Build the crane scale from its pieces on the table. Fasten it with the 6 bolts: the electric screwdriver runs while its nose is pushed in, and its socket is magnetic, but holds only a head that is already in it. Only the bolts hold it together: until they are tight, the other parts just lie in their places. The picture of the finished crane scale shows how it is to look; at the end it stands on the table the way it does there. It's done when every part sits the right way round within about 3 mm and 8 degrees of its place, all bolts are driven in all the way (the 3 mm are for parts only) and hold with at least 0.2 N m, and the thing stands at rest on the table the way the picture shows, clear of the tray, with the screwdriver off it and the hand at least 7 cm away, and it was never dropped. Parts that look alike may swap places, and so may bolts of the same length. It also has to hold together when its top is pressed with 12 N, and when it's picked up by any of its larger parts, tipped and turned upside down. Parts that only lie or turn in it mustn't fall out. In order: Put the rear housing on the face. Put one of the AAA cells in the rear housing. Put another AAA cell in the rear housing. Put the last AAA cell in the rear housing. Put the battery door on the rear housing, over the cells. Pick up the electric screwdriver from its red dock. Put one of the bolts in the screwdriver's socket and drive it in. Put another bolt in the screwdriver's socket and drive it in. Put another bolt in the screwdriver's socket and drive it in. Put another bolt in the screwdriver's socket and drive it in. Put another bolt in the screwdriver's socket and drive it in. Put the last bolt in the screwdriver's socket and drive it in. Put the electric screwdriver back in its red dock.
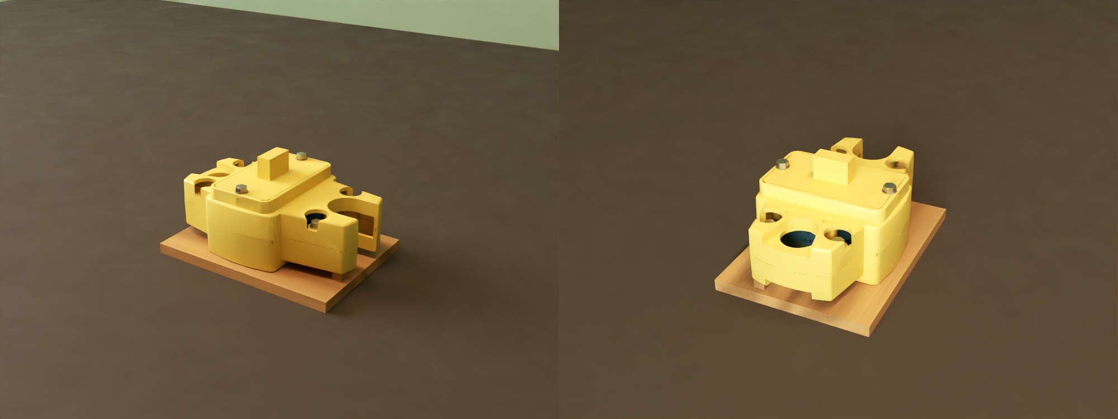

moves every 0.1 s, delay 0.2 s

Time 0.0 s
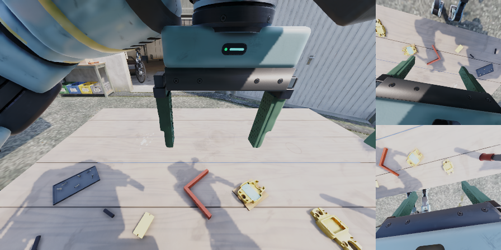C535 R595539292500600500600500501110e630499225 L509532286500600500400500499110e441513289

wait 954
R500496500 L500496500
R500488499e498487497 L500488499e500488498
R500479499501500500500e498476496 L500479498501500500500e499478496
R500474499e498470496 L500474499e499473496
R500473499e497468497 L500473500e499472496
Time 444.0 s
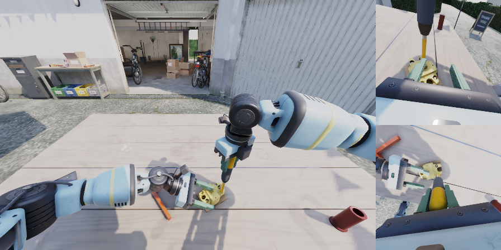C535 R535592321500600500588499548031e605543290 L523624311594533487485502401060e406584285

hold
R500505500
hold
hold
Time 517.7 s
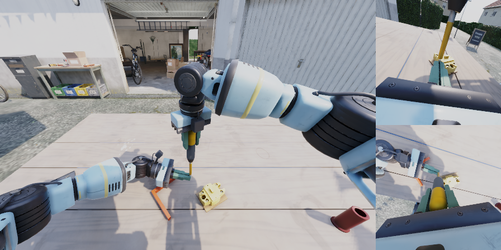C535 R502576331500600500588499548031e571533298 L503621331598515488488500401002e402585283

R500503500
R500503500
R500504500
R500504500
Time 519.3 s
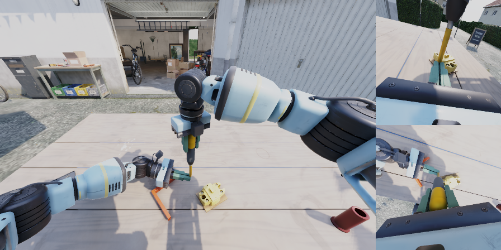C535 R503578331501600500587499548031e572534298 L503621331598516488487500401002e402584283

hold
hold
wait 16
L500499500500500500514
L500499500500500500512
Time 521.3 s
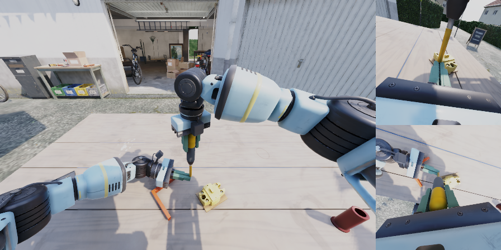C535 R502579331501600500587499548031e572535298 L503621331598516488488500401002e402584283

hold
hold
R500497500 L499501500500500499505
R500493500 L499501500
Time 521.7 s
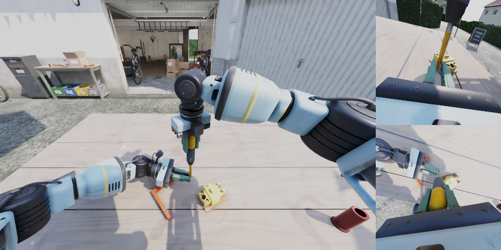C535 R502579331500600500588499548031e572535298 L503621331598516488488500401014e402584283

R500487500 L499501499500500500507
R500478499 L502500499500500501500
R503473498 L506500499500500502509
R512477496 L515499498500500504500
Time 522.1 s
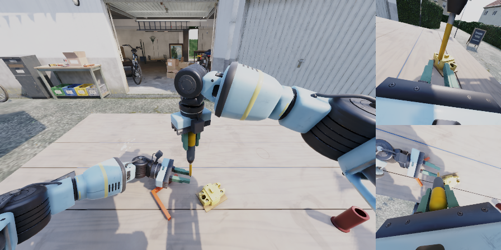C535 R503574331500600500588500548031e571533298 L503621331598516488488500401026e402584283

R523486494 L523498497501500506509
R529493492 L527497497501500506500
R531498491e531499493 L527497497501500506510
R527506492 L526497497501500506500e515486512
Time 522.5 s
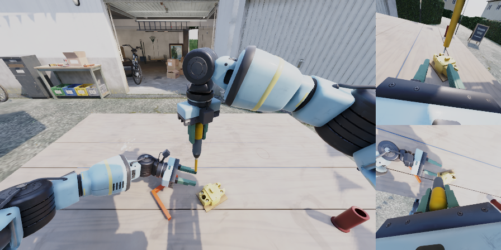C535 R511567328500600501588499548031e579530296 L512621330597523488487500401044e406582286

R521512493 L525498496501500506506
R512515496 L523498498501500506500
R505519499 L518504497500500505500
R500515500 L511504499
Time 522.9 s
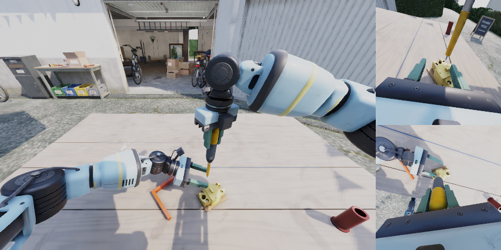C535 R520572325500600501587500548031e589532294 L523620328594532488487500401060e413576291

R499511500 L503508499
R499505500 L500508500
R500501500 L500507500
L500507500
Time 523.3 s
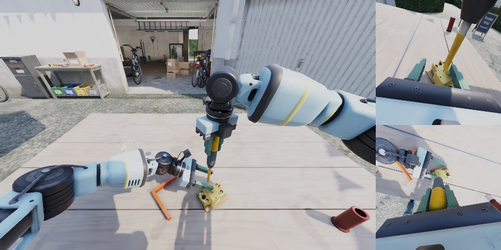C535 R520577325500600500588499548031e590535295 L526622328593533488487500401060e416577291

L499507500
L499507500
hold
hold
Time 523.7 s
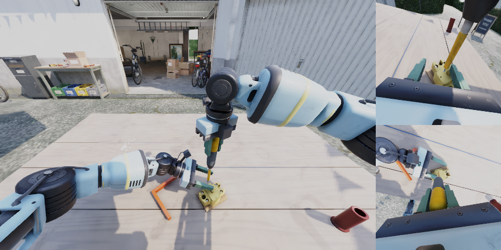C535 R520578326500600500588499548031e590535295 L526622328594532488487499401060e417578291

L499507500
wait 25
R500502500
R500507501
R501511501
R501512500
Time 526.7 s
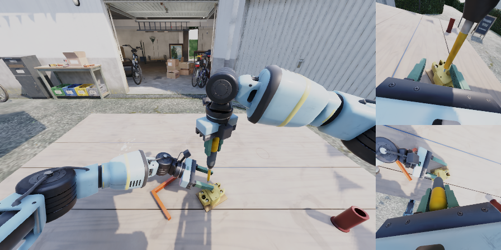C535 R520578325500600501587499548031e590536295 L526622328594532487487499401060e417578291

R500511500
R500508501
R500504501
R500502501
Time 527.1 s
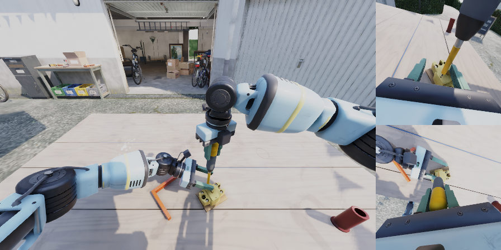C535 R520584325500600501588499548031e591539295 L526622328594532487487499401060e417578291

hold
R500500500
hold
hold
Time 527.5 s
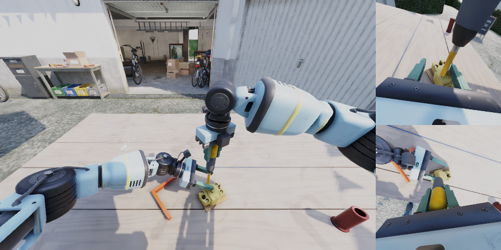C535 R520585325500600500588499548031e591539295 L526622328594532487487499401060e417578291

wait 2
R500500501
R500501502
R500503502
R500503502
R500502502
R501501499
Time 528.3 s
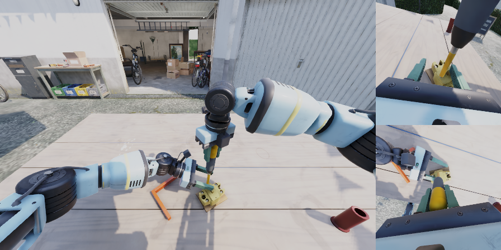C535 R520586326500600500587499548031e590540295 L526622328594532487487499401060e417578291

R500501497
R499501499
R498500502
R501500501
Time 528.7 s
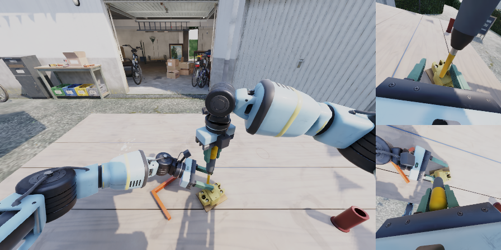C535 R520586325500600501588499548031e591540295 L526623328594532488487499401060e417578292

R503501499
R500501499
R498501500
R499501502
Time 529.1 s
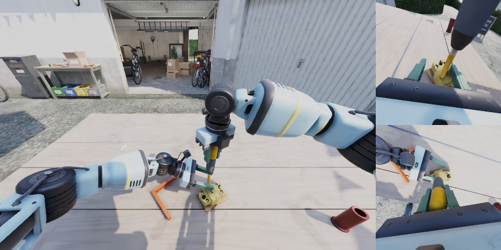C535 R521586325500600501588500548031e591540295 L526623328594532488487499401060e417578292

R502501503
R502501501
R500502500
R499503500
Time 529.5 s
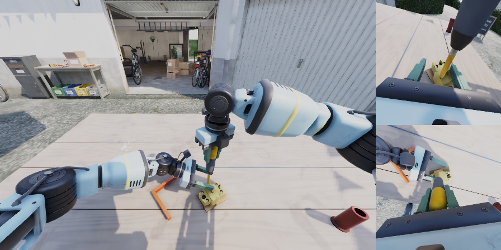C535 R521586326500600500587500548031e591540295 L526623328594532488487499401060e417578292

R499504501
R500504501
R500504501
hold
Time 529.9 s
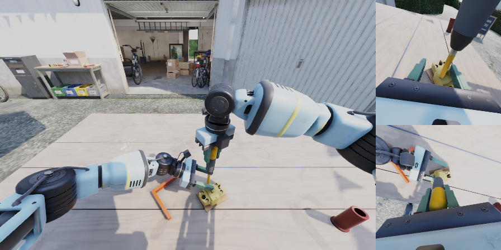C535 R520586326501600501588499548031e591540295 L526623328594532488487499401060e417578292

R500504501
hold
hold
hold
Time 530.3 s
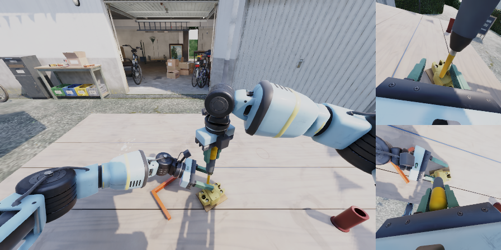C535 R520587326501600500588499548031e591541295 L526623328594532488487499401060e417578292

hold
hold
R500504500
hold
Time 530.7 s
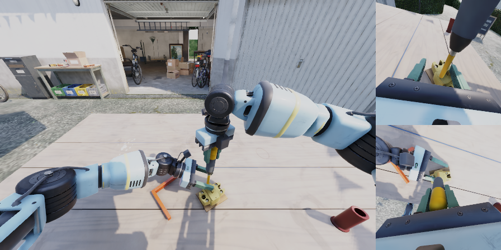C535 R520587326501600500588499548031e591541295 L526622328594532488487499401060e417578292

hold
hold
hold
R500503501
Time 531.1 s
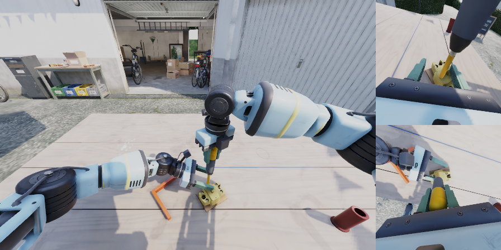C535 R520587326501600501588499548031e591541295 L526622328594532488487499401060e417578292

hold
hold
hold
R500504501
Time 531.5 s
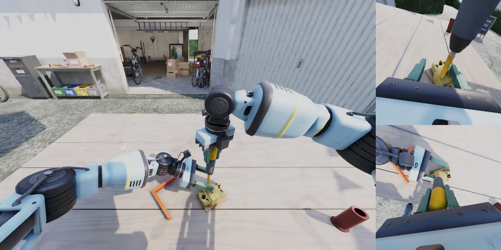C535 R520587326501600501588499548031e591541295 L526622328594532488487499401060e417578292

hold
R500504501
hold
R500504501
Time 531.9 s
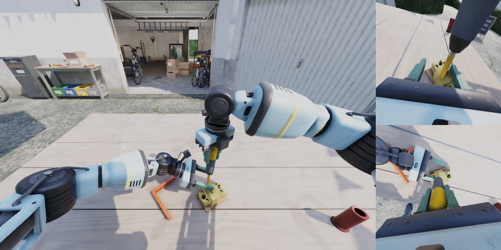C535 R520587326500600500588499548031e591541295 L526622328594532488487499401060e417578292

hold
R500504501
hold
R500504501
